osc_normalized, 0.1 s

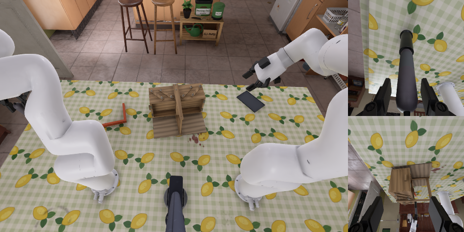R 480 -326 254, 0 57 -82, -100 -1 0, 75. L 326 729 211, -32 -11 -94, 34 -94 0, 50. Camera -89 3 796, 55 2 -83, 4 -100 0

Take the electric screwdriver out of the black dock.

[0.000, 0.000, 0.000, 0.000, 0.000, 0.000, -0.68, -0.003, -0.004, -0.018, 0.000, 0.000, 0.000, -0.13]
